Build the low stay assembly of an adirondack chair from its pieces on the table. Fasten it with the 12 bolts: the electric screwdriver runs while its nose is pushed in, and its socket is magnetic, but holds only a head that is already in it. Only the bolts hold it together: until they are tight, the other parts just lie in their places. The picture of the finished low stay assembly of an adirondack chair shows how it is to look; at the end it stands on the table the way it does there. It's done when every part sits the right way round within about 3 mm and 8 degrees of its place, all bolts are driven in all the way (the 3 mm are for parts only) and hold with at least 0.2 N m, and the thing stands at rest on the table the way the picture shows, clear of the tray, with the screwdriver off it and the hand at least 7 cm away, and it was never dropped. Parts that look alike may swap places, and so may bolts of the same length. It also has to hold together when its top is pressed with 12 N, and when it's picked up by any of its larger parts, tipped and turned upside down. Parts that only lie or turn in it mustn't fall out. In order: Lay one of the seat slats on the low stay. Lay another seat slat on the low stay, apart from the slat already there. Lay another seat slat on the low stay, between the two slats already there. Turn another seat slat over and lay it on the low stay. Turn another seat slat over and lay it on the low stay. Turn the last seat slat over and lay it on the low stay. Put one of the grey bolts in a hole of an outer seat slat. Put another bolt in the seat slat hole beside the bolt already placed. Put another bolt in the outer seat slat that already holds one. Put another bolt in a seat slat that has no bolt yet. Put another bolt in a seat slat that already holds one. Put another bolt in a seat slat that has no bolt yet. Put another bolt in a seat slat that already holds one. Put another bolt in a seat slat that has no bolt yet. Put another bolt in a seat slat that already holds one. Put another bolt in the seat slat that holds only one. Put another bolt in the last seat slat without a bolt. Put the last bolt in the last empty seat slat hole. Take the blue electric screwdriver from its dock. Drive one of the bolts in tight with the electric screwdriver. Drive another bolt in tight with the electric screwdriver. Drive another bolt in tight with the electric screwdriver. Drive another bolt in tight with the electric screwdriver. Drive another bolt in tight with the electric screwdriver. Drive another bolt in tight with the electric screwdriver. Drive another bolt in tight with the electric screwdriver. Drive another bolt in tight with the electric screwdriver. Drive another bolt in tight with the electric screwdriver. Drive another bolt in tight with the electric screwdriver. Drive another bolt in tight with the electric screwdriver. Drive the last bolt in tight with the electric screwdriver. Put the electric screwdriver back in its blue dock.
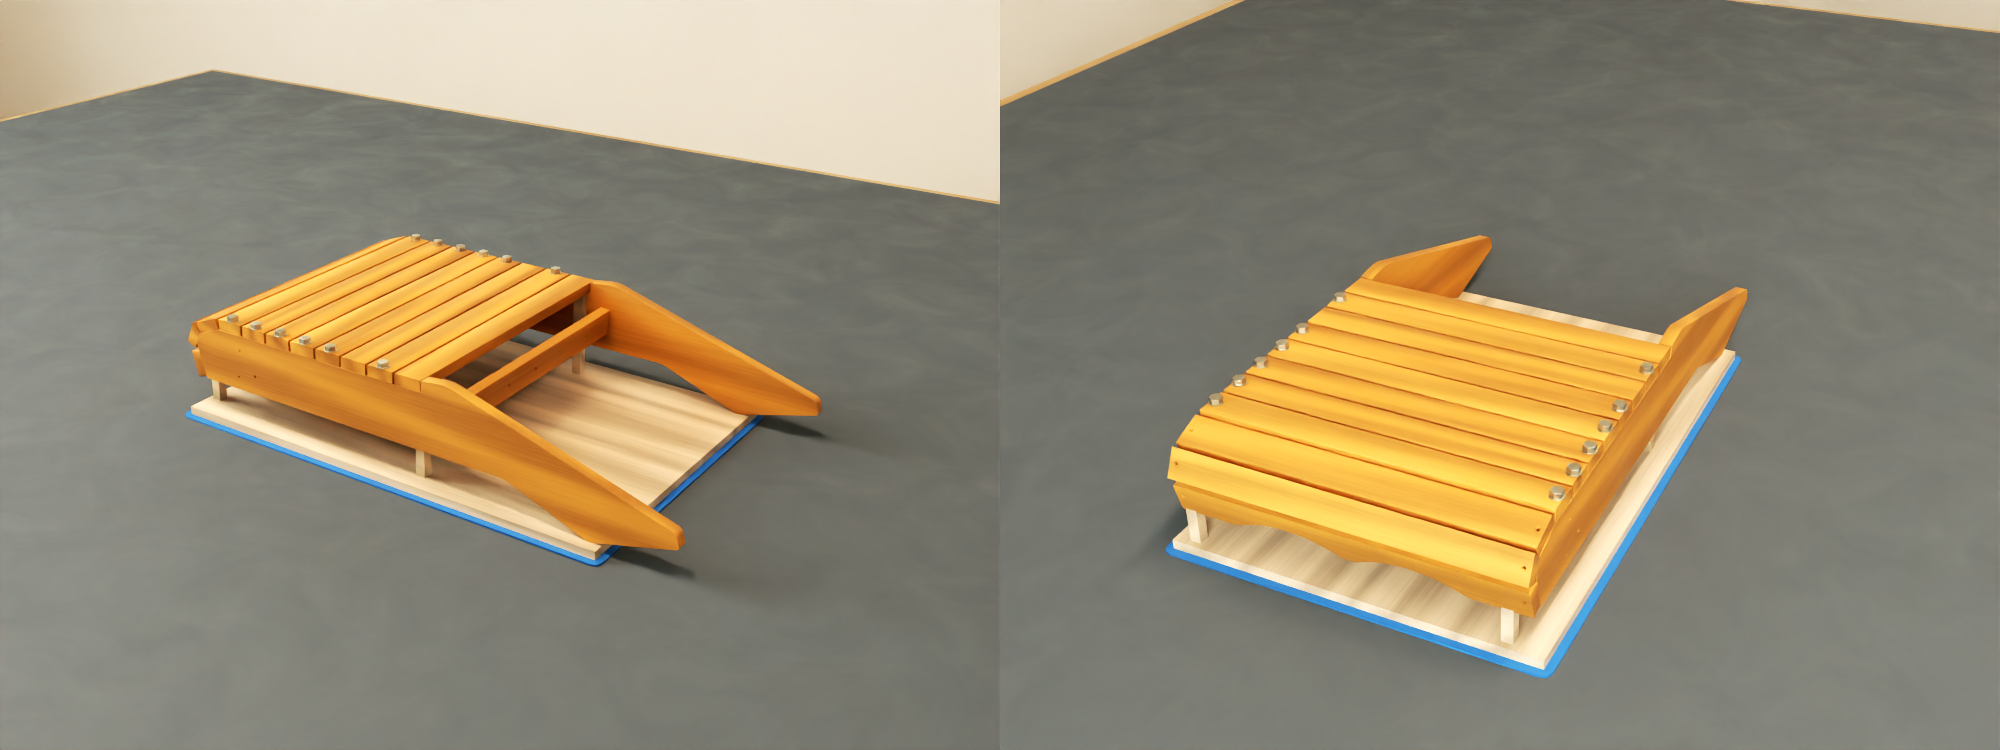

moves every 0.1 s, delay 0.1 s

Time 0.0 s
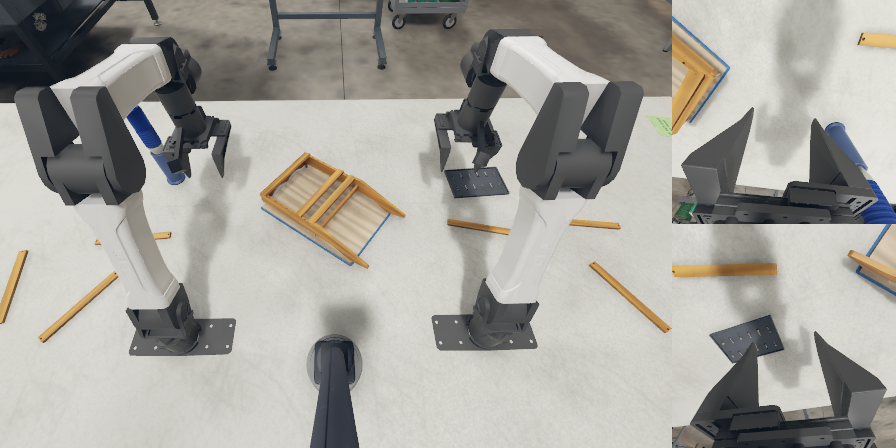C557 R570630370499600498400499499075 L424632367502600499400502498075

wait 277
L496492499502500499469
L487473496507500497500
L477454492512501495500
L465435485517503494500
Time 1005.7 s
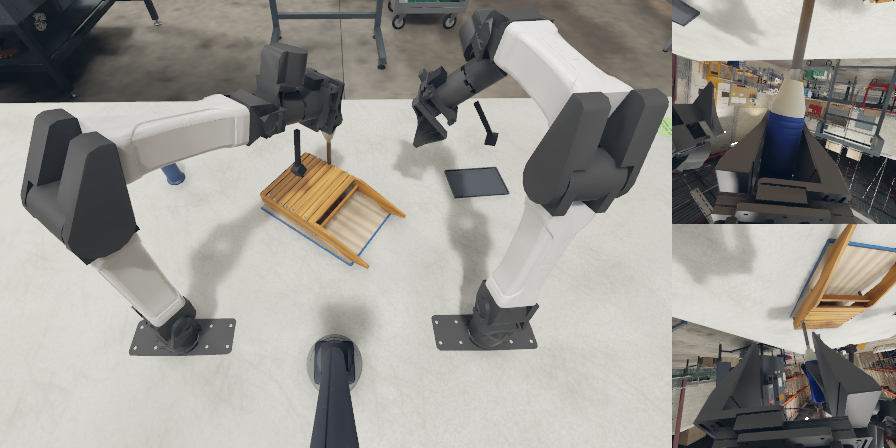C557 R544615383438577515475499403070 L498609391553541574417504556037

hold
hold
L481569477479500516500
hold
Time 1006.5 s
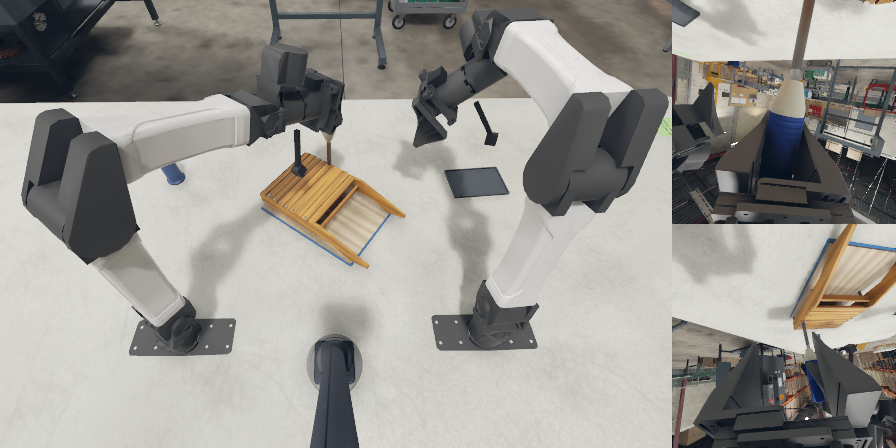C557 R544615383438577515475499403070 L498610391553541574417504556037

L482572477
hold
L482572477479500516500
hold
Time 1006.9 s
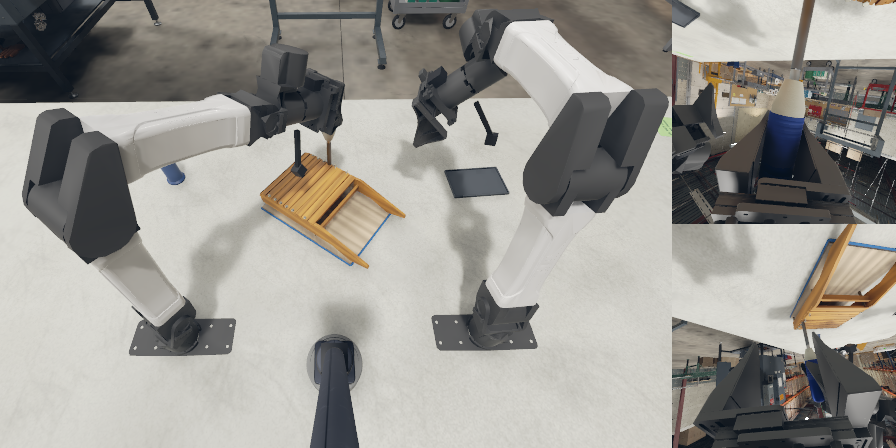C557 R544615383438577515475499403070 L498610391553541574417504556037

hold
hold
hold
hold
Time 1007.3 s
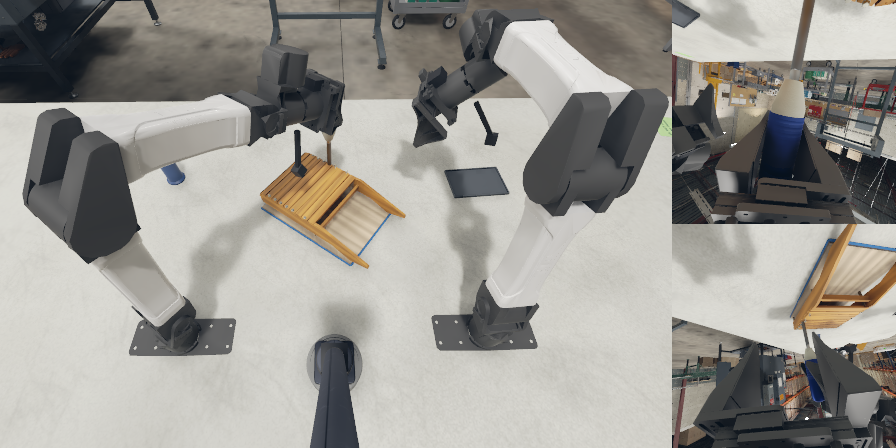C557 R544615383438577515475499403070 L498610391553541574417504556037

L482571477
L482572478
hold
hold
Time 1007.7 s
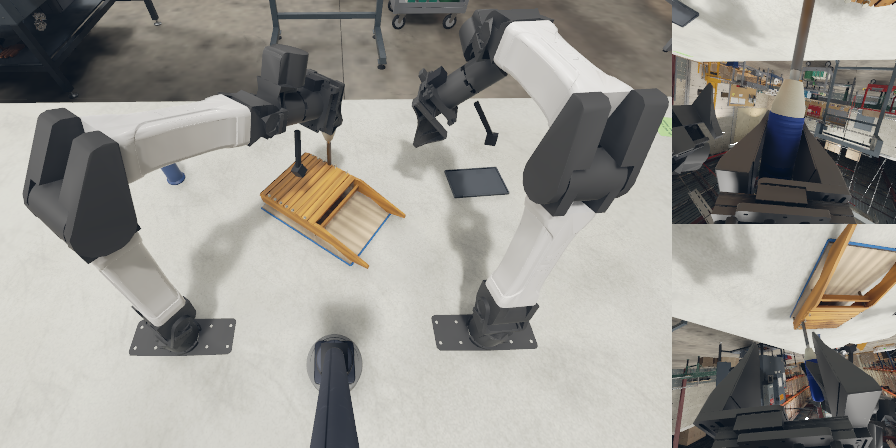C557 R544615383438577515475499403070 L498610391552542574417505556037

L482572478479501516500
hold
hold
hold
hold
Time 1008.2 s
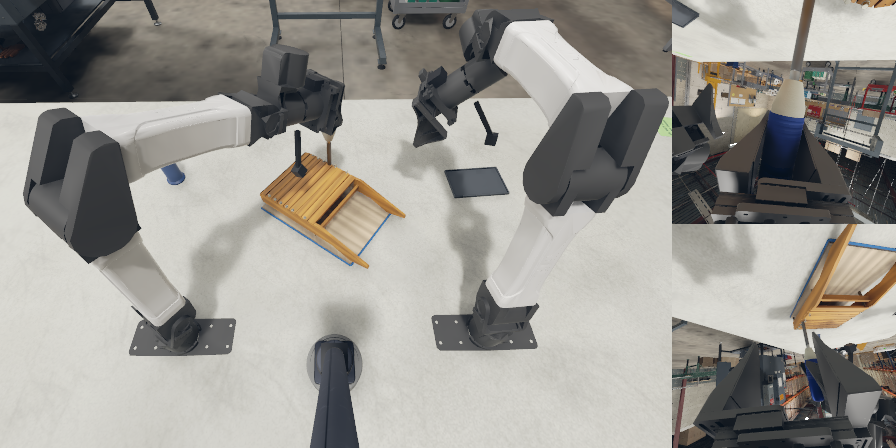C557 R544615383438577515475499403070 L498610391553542574417505556037

hold
L487551484485500512500
L495514495496500503500
L500484501504500496500
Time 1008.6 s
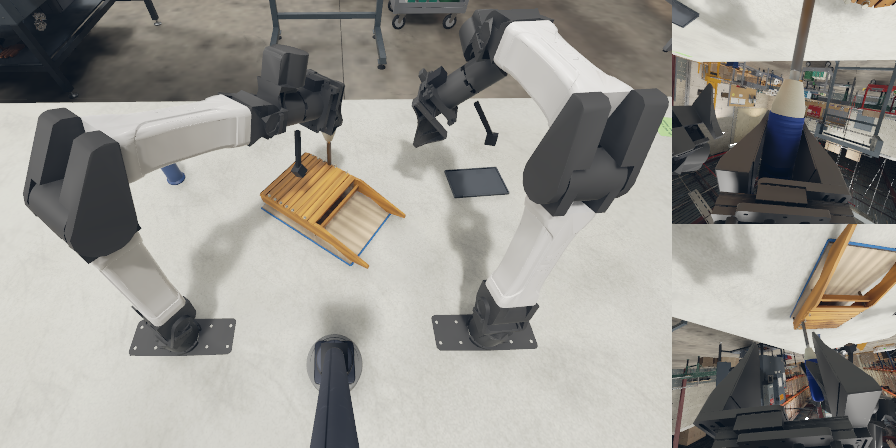C557 R544615383438577515475499403070 L498610391552542574417505556037

L502461504510500492500
L503452504513500490500
L504454505
L505441505516500488500
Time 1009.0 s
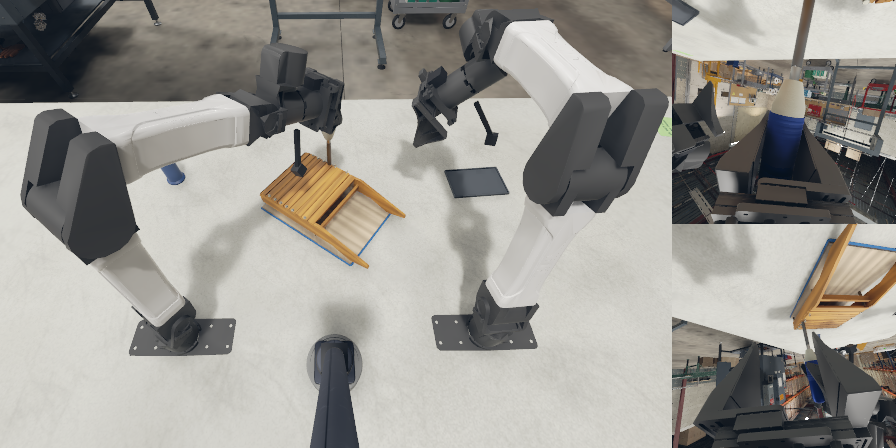C557 R544615383438577515475499403070 L498608391553540575417505556037

L506417506523500484500
L506402505526500481500
L505396505527500481500
L504401503525500482500
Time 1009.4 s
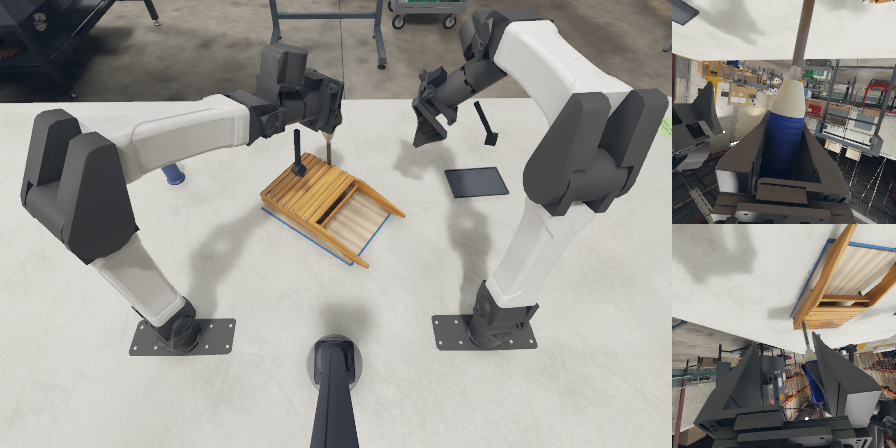C557 R544615383438577515475499403070 L498608391553539575417506556037

L504413501522500485500
L504428502518500488500
L505451504513500492500
L506468506509500495500
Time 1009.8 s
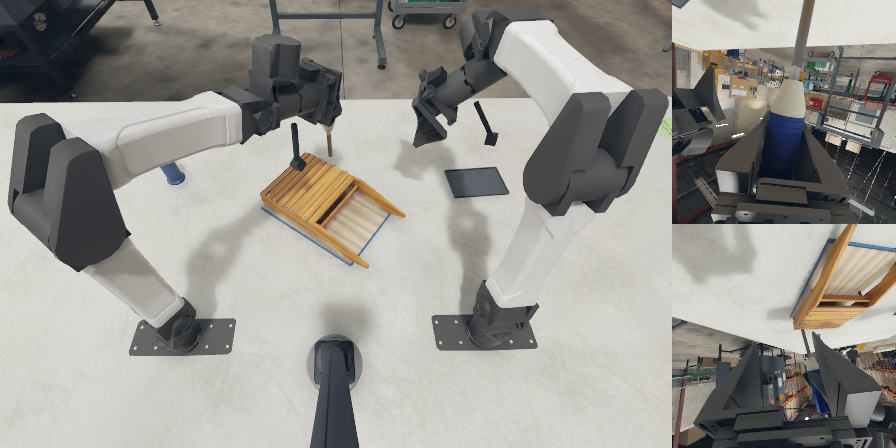C557 R544615383438577515475499403070 L498600390555533577417506556037

hold
hold
L506469507
hold
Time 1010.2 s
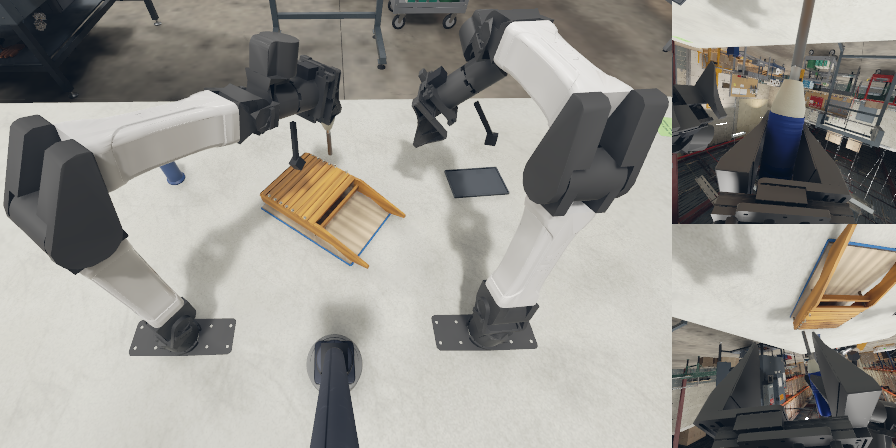C557 R544615383438577515475499403070 L498600390554533577417505556037

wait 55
L507468507509500494500
L511478505506501495500
L516491503502503495500
L516494504502503496500
L514492506503502497500
L512486507504501495500
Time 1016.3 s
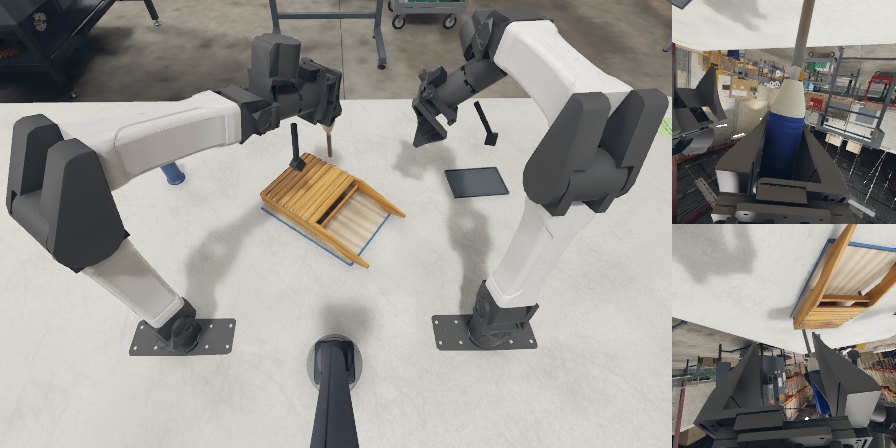C557 R544615383437577515475499403070 L499604390554536576418506557037

L510476507506501493500
L508463508509501491500
L506454509513500490500
L506451509
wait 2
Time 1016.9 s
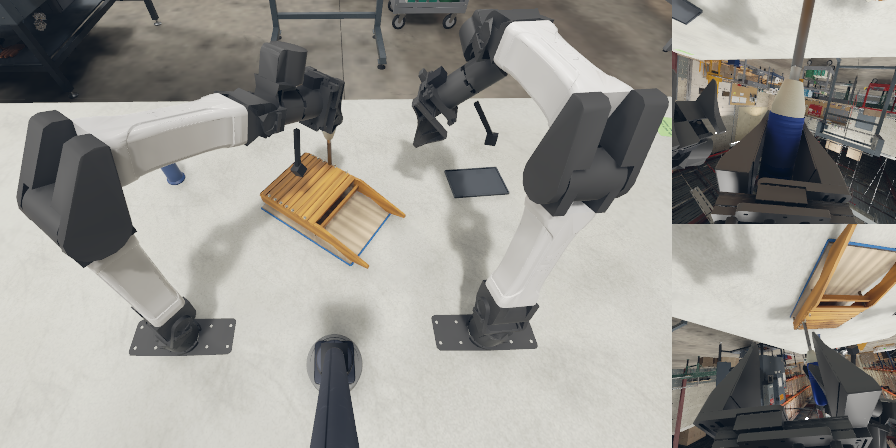C557 R544615383437577515475499403070 L499607390554539575417506556037

hold
hold
hold
hold
hold
L509456511513500490500
L513462514512499488500
L512462514
L509458511512500490500
L507457509512500491500
L506458507
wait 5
L506459507
L506471507508500494500
L506486506505500497500
L506481507506500496500
L505468507509500493500
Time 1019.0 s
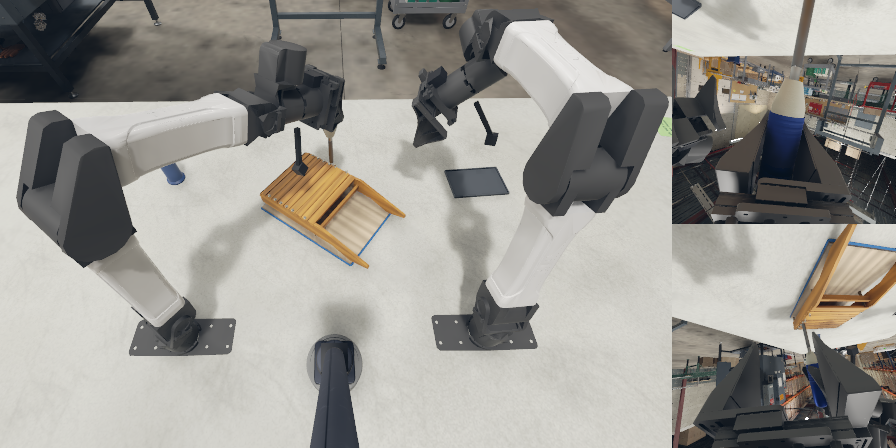C557 R544615383437577515475499403070 L499606390554538575417506556037

L504462508511500492500
L505460508
L505460508
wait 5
L506468509510500493500
L507478511508500494500
L507474511509500494500
L506464509511500492500
L505460508
hold
L505459508512500492500
hold
hold
hold
hold
L505461508
L507469510510500493500
L509480512508500494500
L508474512509500494500
L507464510511500492500
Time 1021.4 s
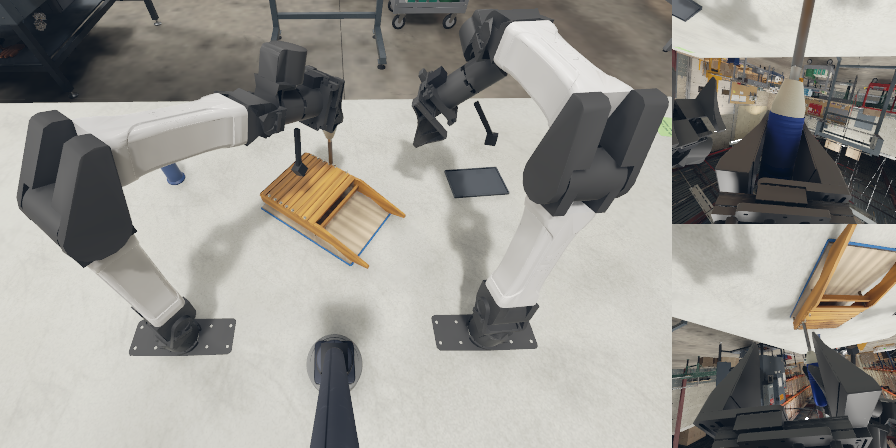C557 R544615383437577515475499403070 L499607390554539575417506556037

L506459509
hold
L506457509
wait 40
L509458507512501492500
L513459504512502492500
L514459503
L514459504
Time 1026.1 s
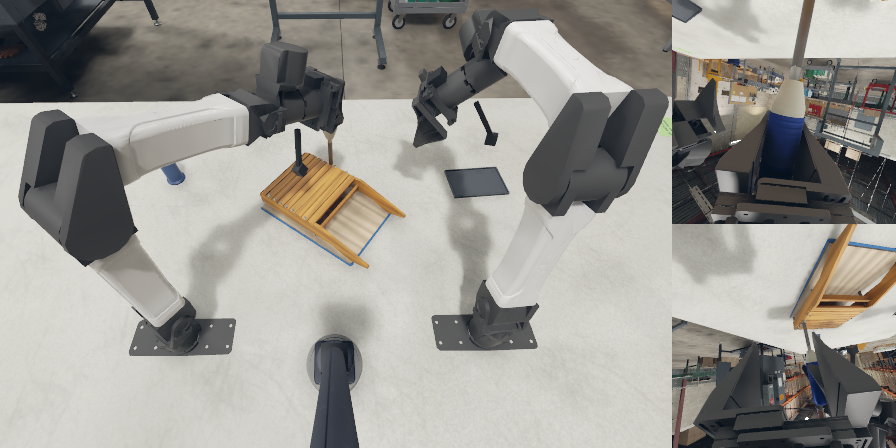C557 R544615383437577515475499403070 L499607390554539575418507556037

L514459504512502492500
hold
L509459507
L507458509
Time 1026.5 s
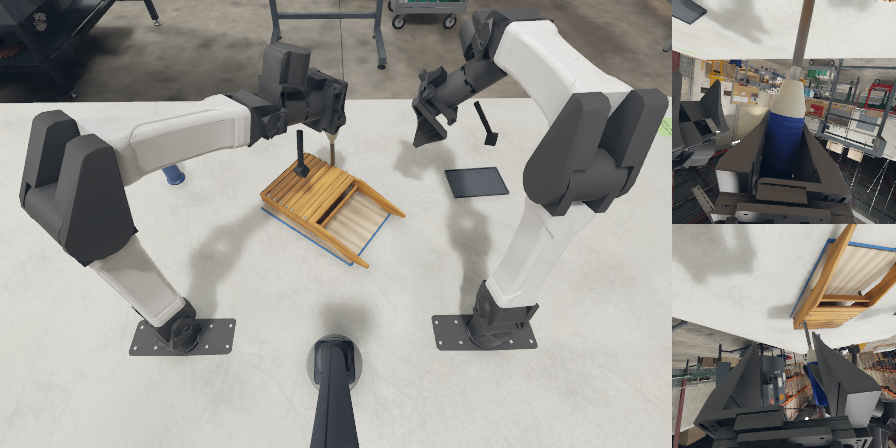C557 R544615383437577515475499403070 L501607389555539574418506557037

L506458510512500492500
hold
hold
hold
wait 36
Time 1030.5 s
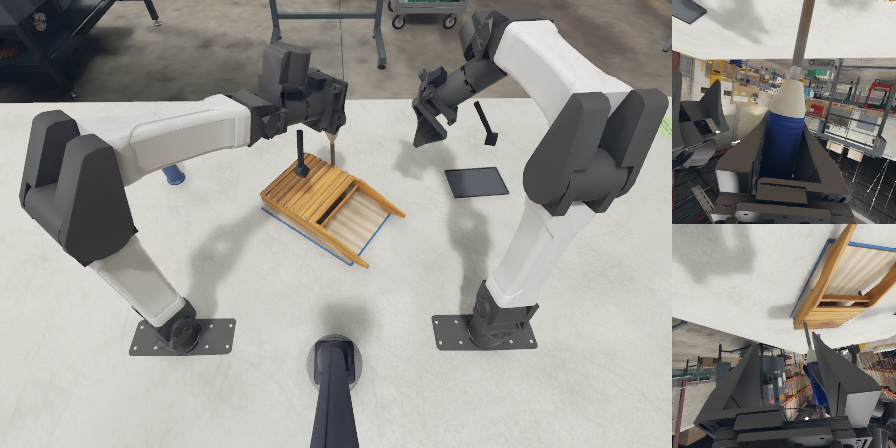C557 R544615383437577515475499403070 L500607389555539574418506557037

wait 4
L506458509513501493500
L505455509514501494500
L504445506516501493500
L503439504517501491500
L503437503
L503436503516500489500
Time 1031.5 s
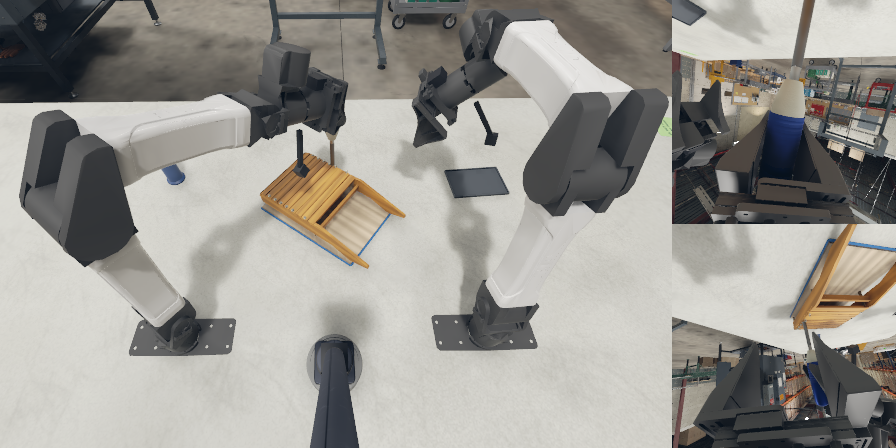C557 R544615383437577515475499403070 L500607389555539574418505558037

L503435502
L503438503
L505447506514500490500
L506454507512500491500
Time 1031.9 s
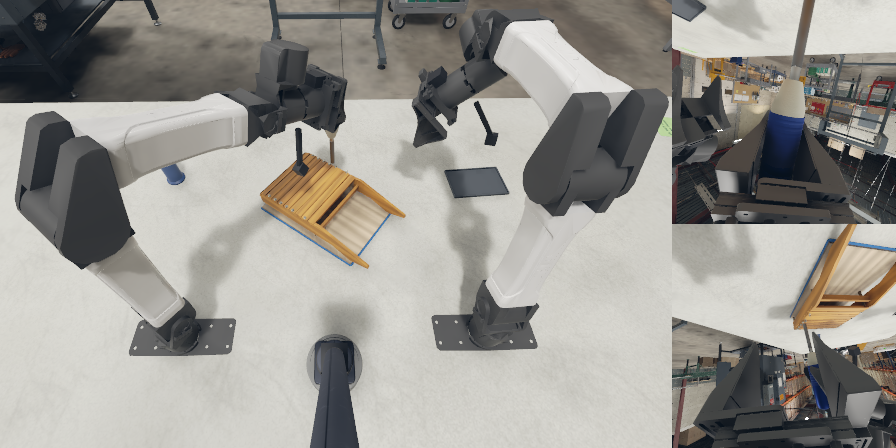C557 R544615383437577515475499403070 L500605389555537575418505558037

L506456508
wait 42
L507461508511500492500
L509471509509500493500
L509476510508500494500
L509477511
L509474511
L509467509510500493500
L508462508511500492500
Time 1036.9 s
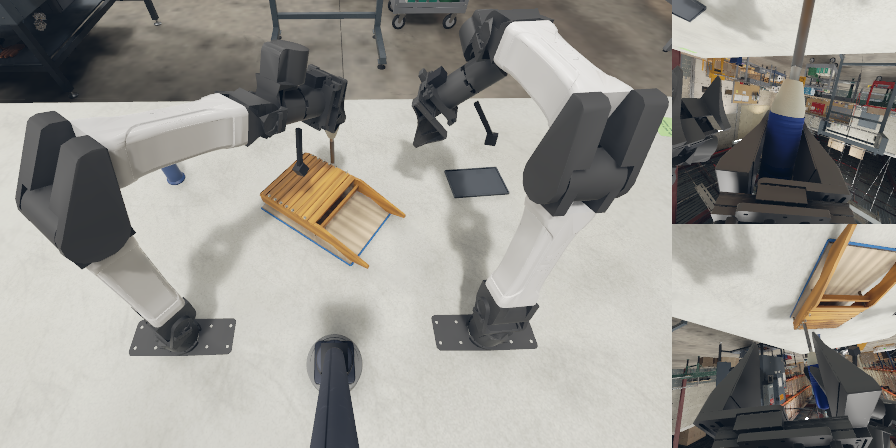C557 R544615383437577515475499403070 L500606389555538574418505558037

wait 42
L509467509510500493500
L511478512508500494500
L510478512
L508467510510500493500
L506460509511500492500
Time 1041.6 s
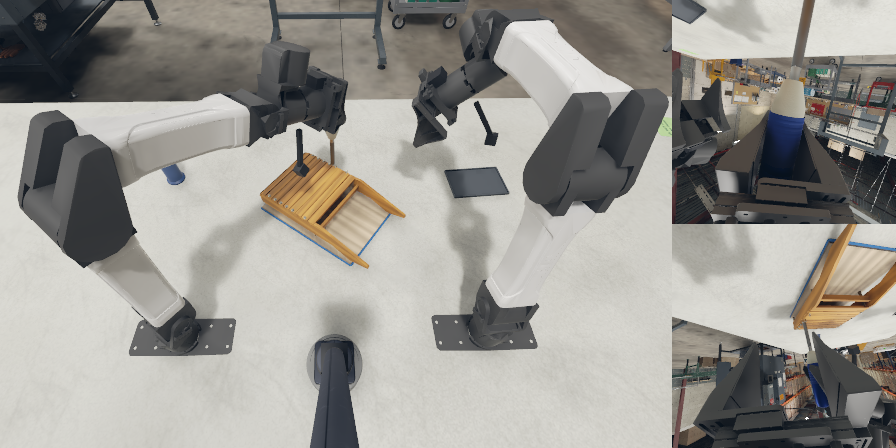C557 R544615383437577515475499403070 L501607389555539574418505558037

L505455508512500491500
hold
L506455508
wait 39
L508456506
L511458505512501491500
L512459504
hold
hold
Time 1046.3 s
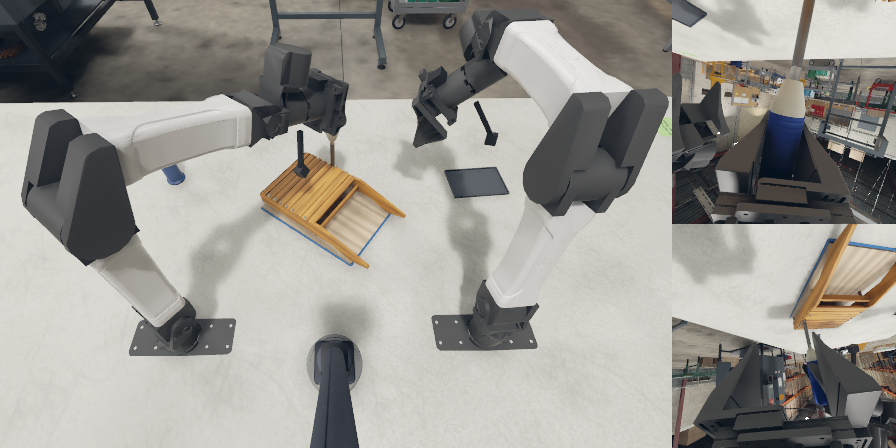C557 R544615383437577515475499403070 L501608389555539574419505558037

L511459506512501491500
L509458507
L508458508
L507458509
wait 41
L508458508512501492500
L507458509513501493500
L505457509514501494500
L503449507515501493500
L501439505517501491500
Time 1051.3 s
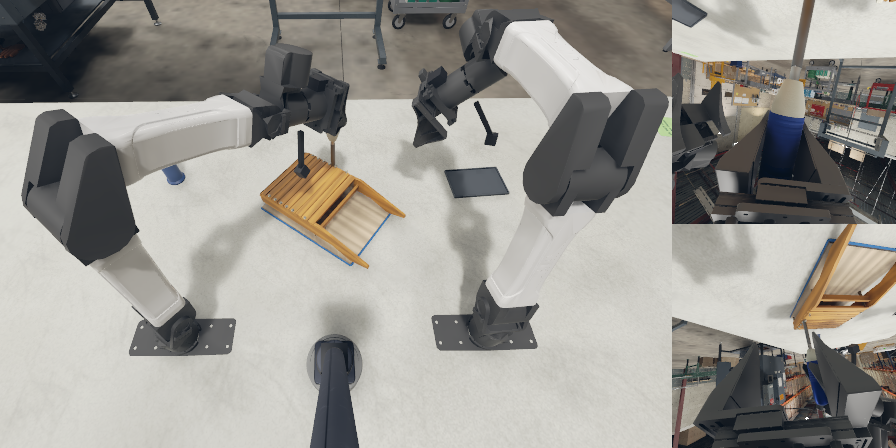C557 R544615383437577515475499403070 L501608389555539574419505558037

L502435503517501490500
L502433502516500489500
L503433501516500488500
L502435502
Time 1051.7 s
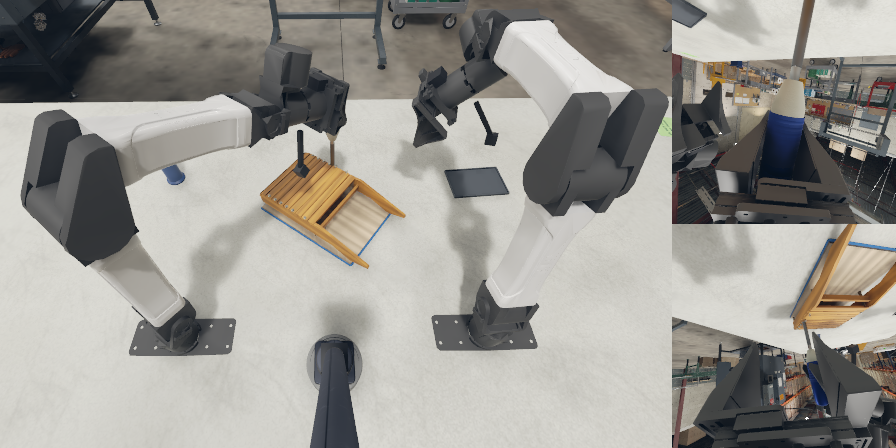C557 R544615383437577515475499403070 L501606389555538574419504558037

L504445505514500490500
L505454507512500491500
L506458508
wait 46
L509459506510501491500
L517463502507503490500
L522465500505504490500
L522464500506504490500
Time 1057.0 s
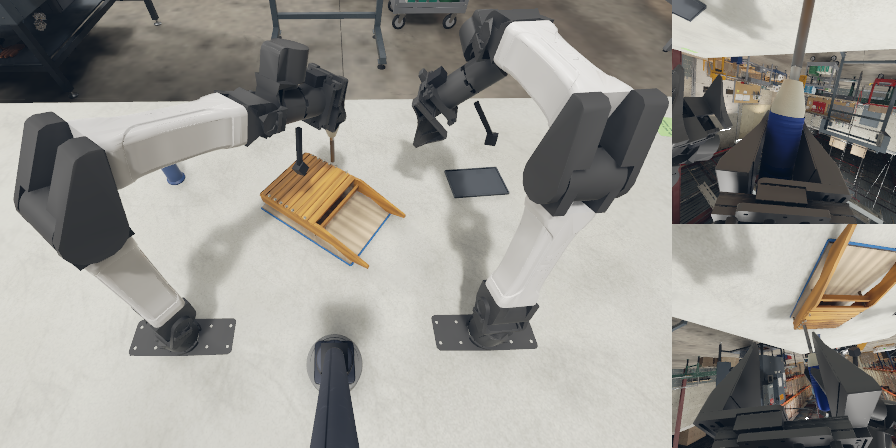C557 R544615383437577515475499403070 L501604389556537575419504558037

L519462501507503490500
L513459504510501491500
L506458507512500491500
hold
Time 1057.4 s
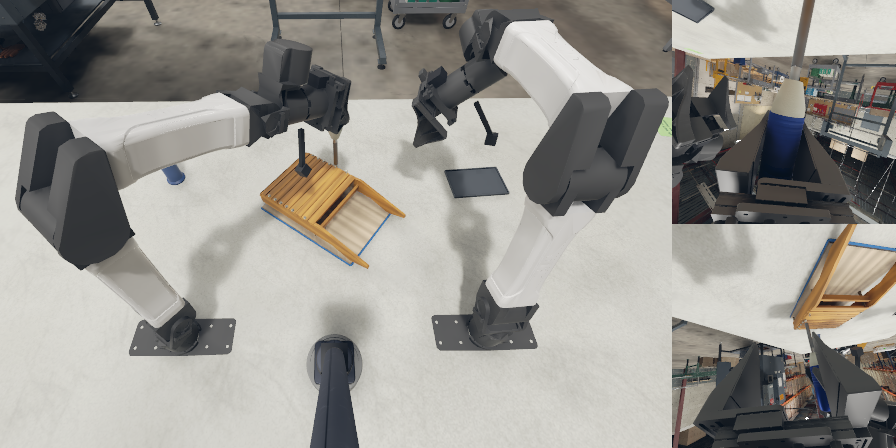C557 R544615383437577515475499403070 L503605387557538573420507559037

hold
hold
hold
hold
hold
hold
L505458508512500492500
L505458508513501493500
L505458508514501494500
L506458508513501493500
L506458508512500492500
hold
hold
hold
hold
L506458508
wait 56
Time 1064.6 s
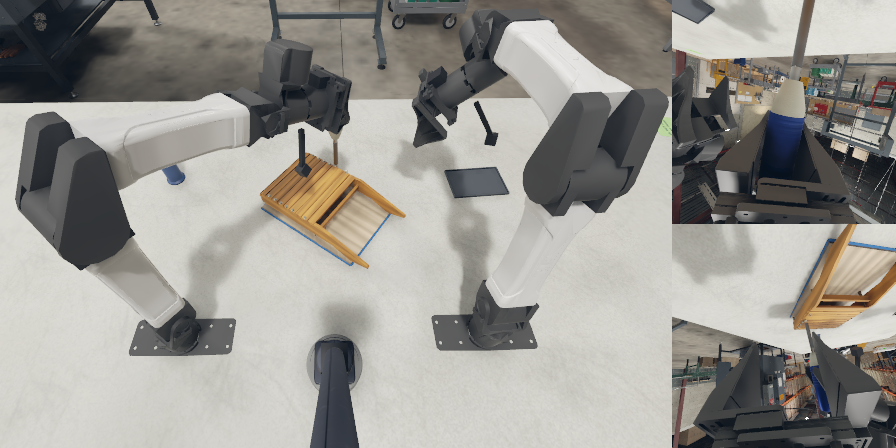C557 R544615383437577515475499403070 L503604387557538573420506560037

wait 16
L506461508
L508469509510500493500
L509475510509500494500
L509476511
L509477511508500494500
L508477512
L508477512
hold
L507477511508500494500
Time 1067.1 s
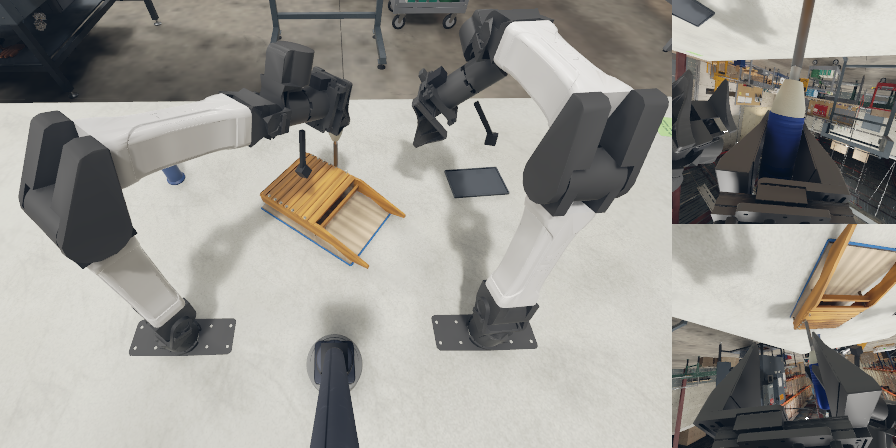C557 R544615383437577515475499403070 L503606387557539573420506559037

L503486510506500498500
L498499508503499502500
L492516505499499507500
L486532501495498511500
L482547497490498515500
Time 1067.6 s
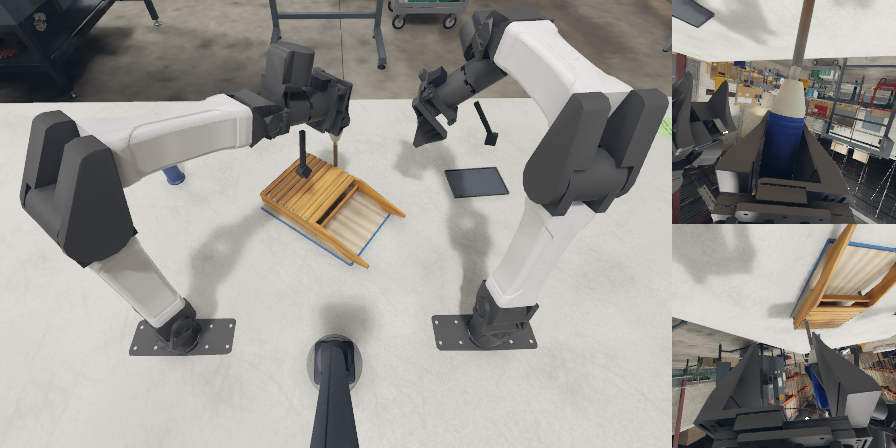C557 R544615383437577515475499403070 L502607388556540573420505559037

L479559493487498518500
L478565490485499519500
L478567487484499519500
L479567486483499519500
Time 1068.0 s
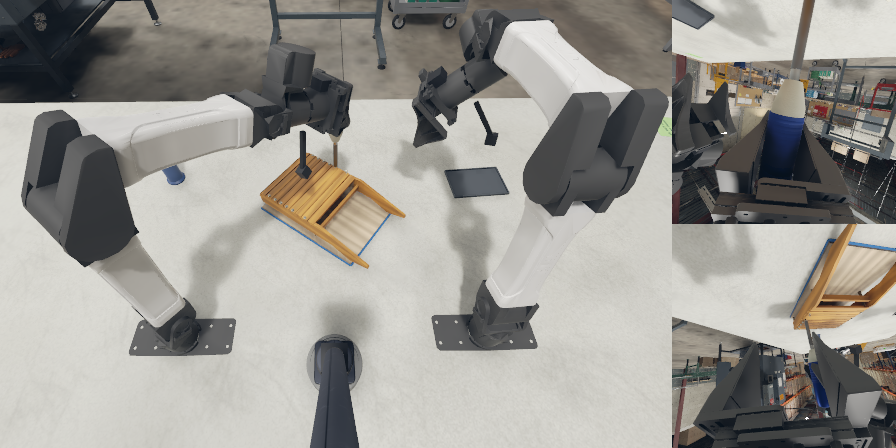C557 R544615383437577515475499403070 L502608388556541572420504560037

L479568485483499518500
L480566484483500518500
L481565483482500517500
L482565482
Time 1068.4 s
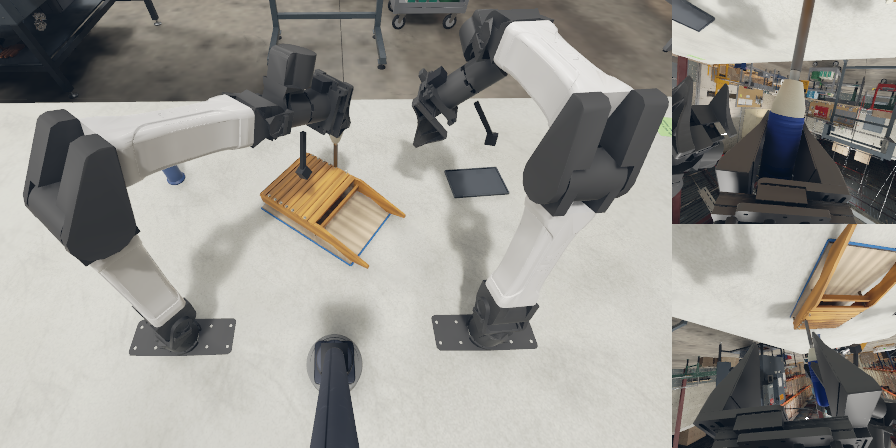C557 R544615383437577515475499403070 L502609388556541572420503560037

L483565480481500516500
L484565480
L484566479481500515500
hold
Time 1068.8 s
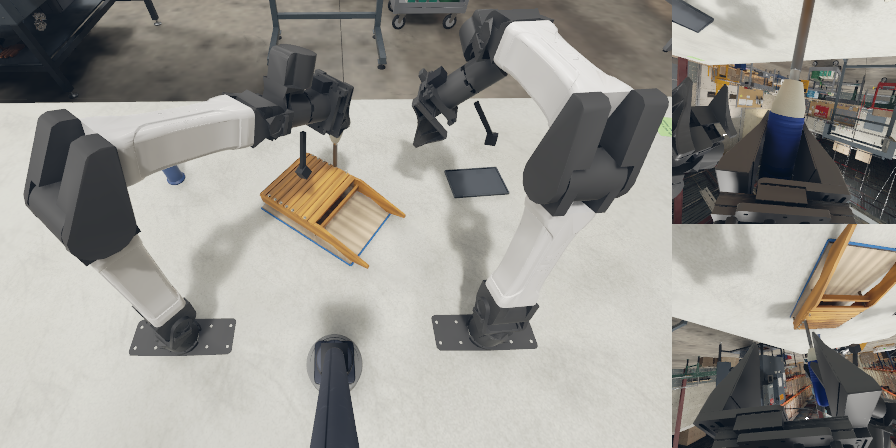C557 R544615383437577515475499403070 L503609388556541572420503560037

L483566480
hold
hold
hold
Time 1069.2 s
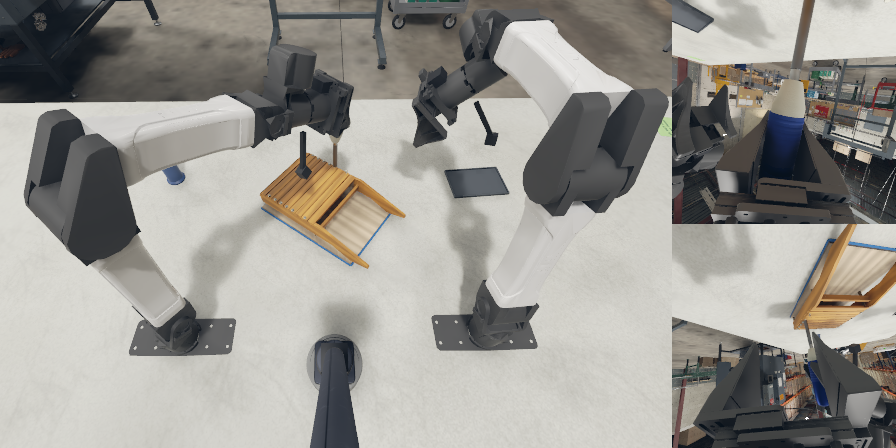C557 R544615383437577515475499403070 L503609388556541572420503561037

hold
hold
L483566480
L482569478480500516500
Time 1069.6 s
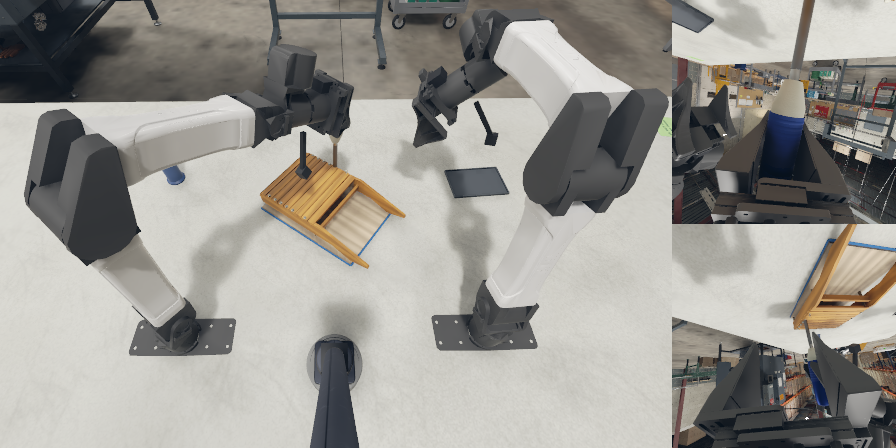C557 R544615383437577515475499403070 L503609388556541572420503561037

L481571477479500517500
L480572477
hold
hold
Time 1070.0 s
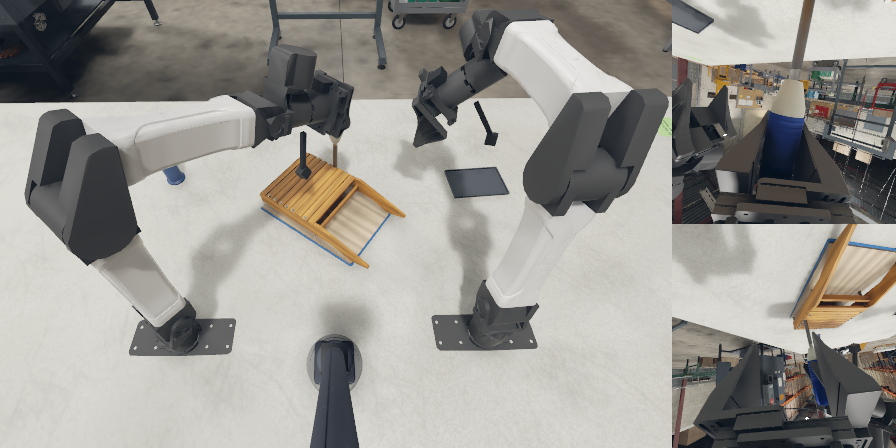C557 R544615383437577515475499403070 L503609388556542572420503561037

hold
hold
hold
hold
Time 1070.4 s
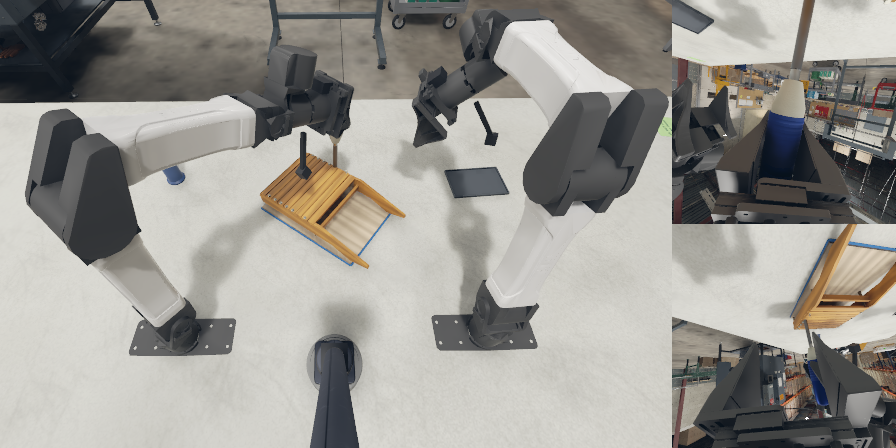C557 R544615383437577515475499403070 L503609388556542572421503561037

hold
hold
hold
hold
